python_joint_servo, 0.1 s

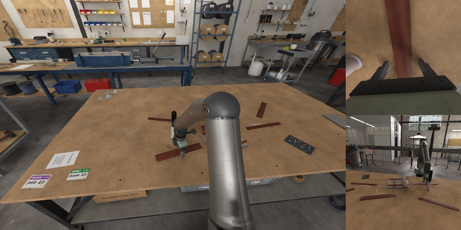R joints 5 38 14 104 -14 40 92, 549 50 776, 0 0 -100, -97 -25 0, 82. Torso joints 431. Base. Camera 19 141 1457, 80 -7 -60, -9 -100 0
arm.servo_j([0.093, 0.670, 0.248, 1.822, -0.242, 0.691, 1.612])
arm.gripper.move(0.082)
torso.move(0.431)
base.move(0.000, 0.000, 0.000)

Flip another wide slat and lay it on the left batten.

arm.servo_j([0.093, 0.666, 0.246, 1.830, -0.244, 0.679, 1.613])
arm.gripper.move(0.079)
